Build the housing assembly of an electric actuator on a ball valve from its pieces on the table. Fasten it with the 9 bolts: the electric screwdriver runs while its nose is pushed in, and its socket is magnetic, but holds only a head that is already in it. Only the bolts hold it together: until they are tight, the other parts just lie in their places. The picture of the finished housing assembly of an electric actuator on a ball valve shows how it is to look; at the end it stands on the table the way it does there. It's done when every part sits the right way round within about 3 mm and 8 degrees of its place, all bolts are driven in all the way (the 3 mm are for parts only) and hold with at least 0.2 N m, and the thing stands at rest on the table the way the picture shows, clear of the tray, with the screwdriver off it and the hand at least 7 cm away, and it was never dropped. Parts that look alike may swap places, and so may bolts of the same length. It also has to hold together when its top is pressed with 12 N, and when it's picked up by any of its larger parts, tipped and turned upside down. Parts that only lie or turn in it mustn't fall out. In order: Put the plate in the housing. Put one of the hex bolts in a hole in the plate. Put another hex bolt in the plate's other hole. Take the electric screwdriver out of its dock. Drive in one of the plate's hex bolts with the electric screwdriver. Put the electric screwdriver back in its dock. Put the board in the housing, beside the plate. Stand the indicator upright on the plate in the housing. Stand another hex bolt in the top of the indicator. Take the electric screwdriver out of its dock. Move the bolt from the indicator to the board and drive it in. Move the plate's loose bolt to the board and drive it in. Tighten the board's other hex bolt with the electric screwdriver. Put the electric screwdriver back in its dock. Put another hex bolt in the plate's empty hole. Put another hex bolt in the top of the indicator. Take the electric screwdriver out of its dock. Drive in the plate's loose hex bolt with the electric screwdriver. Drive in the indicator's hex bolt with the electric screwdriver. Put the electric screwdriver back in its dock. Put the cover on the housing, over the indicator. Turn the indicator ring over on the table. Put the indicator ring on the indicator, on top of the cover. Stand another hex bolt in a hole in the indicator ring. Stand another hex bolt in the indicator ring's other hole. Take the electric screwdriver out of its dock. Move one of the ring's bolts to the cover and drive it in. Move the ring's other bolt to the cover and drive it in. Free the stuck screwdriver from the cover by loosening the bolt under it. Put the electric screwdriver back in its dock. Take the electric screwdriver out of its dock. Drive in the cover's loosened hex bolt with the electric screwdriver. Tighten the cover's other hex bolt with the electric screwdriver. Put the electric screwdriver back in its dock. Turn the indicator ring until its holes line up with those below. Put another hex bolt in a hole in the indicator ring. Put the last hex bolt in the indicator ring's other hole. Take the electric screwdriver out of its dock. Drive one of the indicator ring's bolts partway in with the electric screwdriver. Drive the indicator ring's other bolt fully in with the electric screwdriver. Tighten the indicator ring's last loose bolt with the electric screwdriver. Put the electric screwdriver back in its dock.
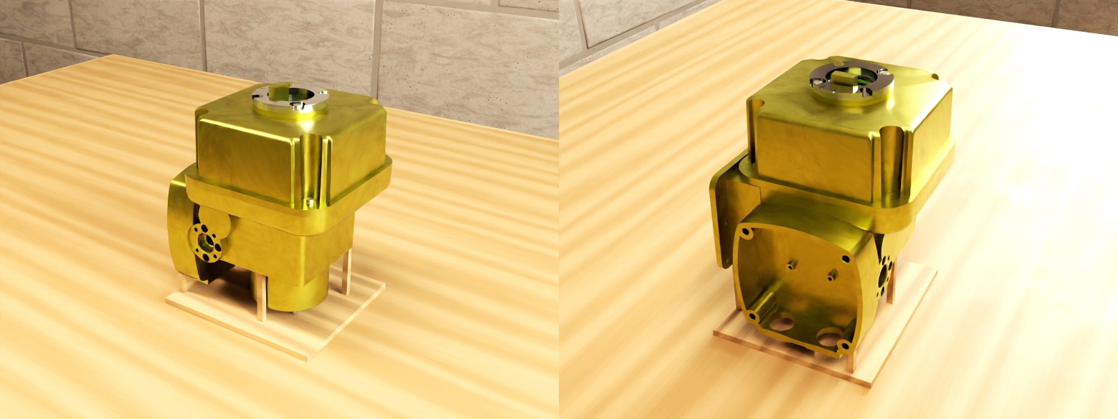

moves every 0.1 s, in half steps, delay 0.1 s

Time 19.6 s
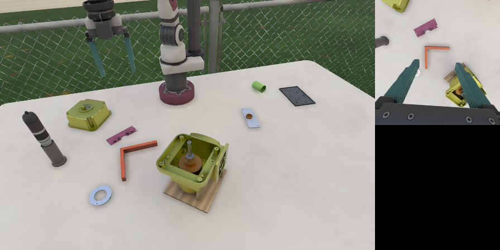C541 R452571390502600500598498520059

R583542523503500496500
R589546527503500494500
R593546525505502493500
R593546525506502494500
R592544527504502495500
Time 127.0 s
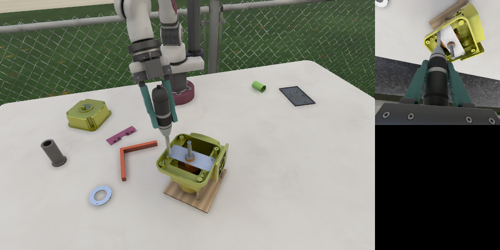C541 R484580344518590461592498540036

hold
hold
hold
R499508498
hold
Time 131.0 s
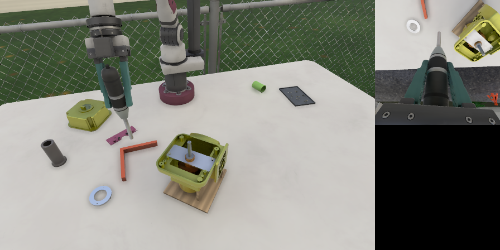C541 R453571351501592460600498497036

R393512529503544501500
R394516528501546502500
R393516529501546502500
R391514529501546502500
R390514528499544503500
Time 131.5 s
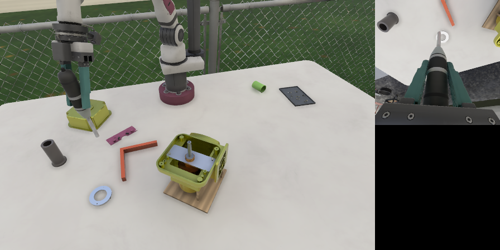C541 R425575358486592465591498458036

R392516527498544505500
R392518527499544503500
R392516527499546503500
R393516529497546504500
R402520528497540506500
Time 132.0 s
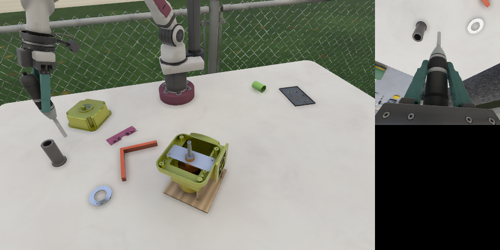C541 R397580365472592472567498426036

R413524524497536506500
R434532517497528504500
R456542510499518503500
R478552505499508503500
R491556500
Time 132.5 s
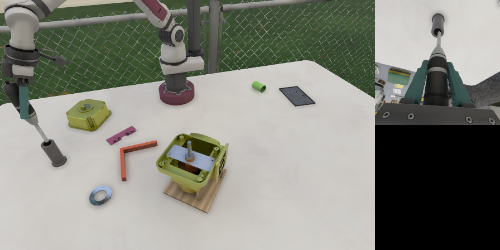C541 R381589369464591478550499414036

R500558500
R502560499
R502558499
R503550501
R501540502
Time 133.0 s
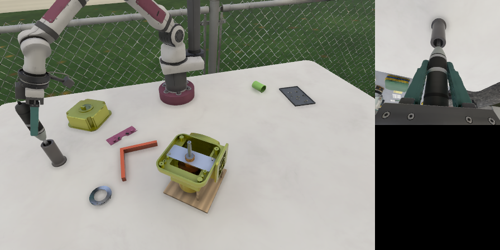C541 R381605369464590478550499414036

R500530500
R500520500
R501512502
R501506502
R500504500
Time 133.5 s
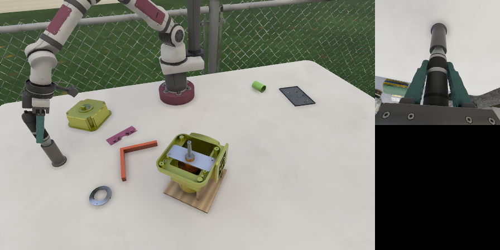C541 R381610369464591478550499413036

hold
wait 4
R499502498500500500522
hold
hold
hold
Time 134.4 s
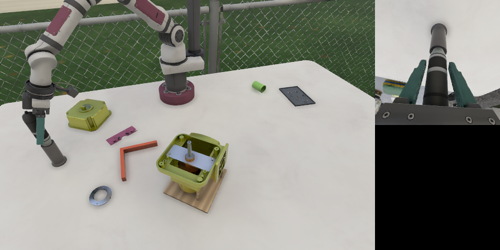C541 R381611369464591478550499413058

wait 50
R501500502
R506498503
R510498506
R519496510
R525492513
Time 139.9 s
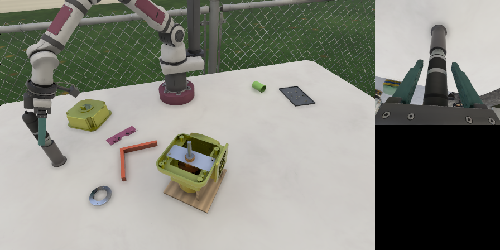C541 R383611370464590478550499414058

R536494519501500497500
R546496523503500496462
R558506528507496492500
R567518532510492485500
R577532538515488478500
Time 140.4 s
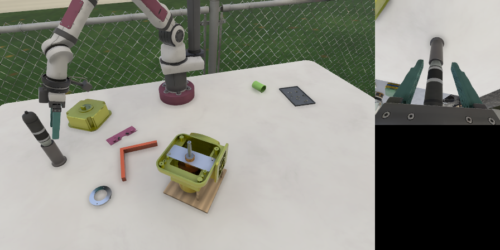C541 R394610376467592480552499414042

R588542541518486474500
R593546541521484471500
R593546541520484469500
R584548538516484471500
R573550533512486475500
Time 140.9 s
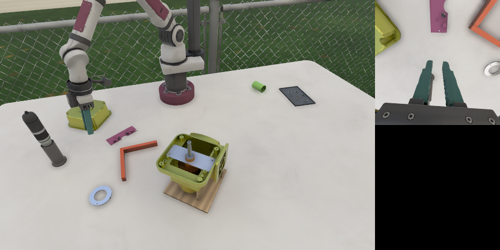C541 R417621386491599491562499422020

R552546524508490482500
R534538516507494487500
R515526508
R505516502
R501510502
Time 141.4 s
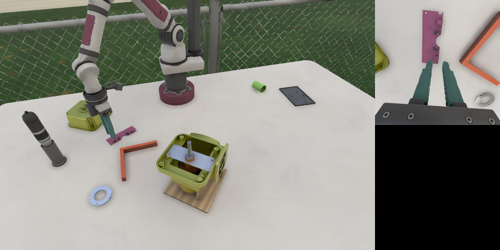C541 R427631390503600497567496426020

hold
hold
hold
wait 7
R500506500
R501512502
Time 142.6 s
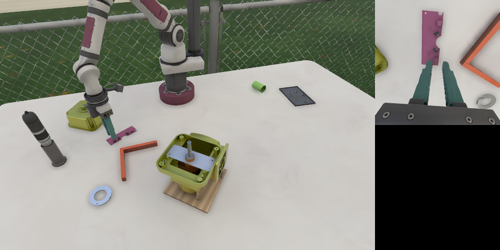C541 R427632391503600497567496426020

R501520502
R501526502
R501528502
R499524503
R499516503
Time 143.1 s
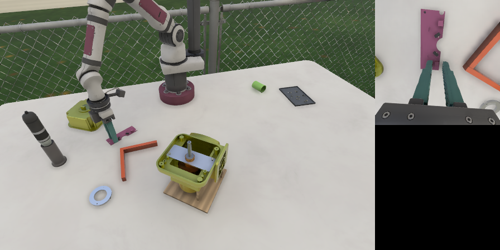C541 R427638391503600497567496426020

R500508500
R500504500
hold
R500502500500500500487
hold
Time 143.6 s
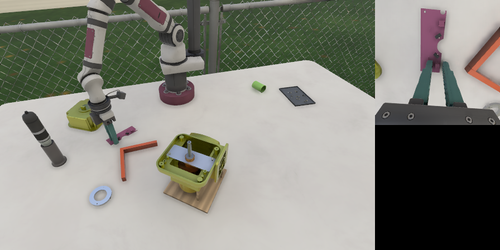C541 R427639391503600497567496426020

hold
hold
hold
hold
hold
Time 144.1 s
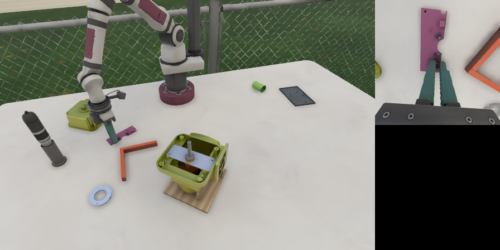C541 R427639391503600497567496426008

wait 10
R500496500
R499490498
R504478495500496500500
R511466492500490500500
R526458481500480500500
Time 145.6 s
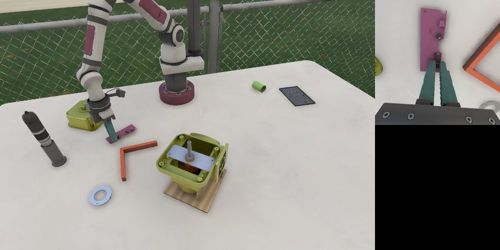C541 R428635390503600497569496428008

R540452469500468500500
R556448456503456501500
R567446448503448501500
R572442445502444499500
R572438448502444499500
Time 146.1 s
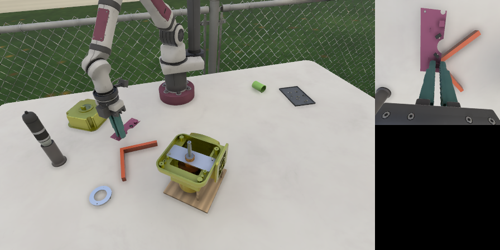C541 R443621379502600500592498460008

R572434448502444499500
R572434445500446500500
R572434445500448500500
R572436448502448499500
R572436448502448499500
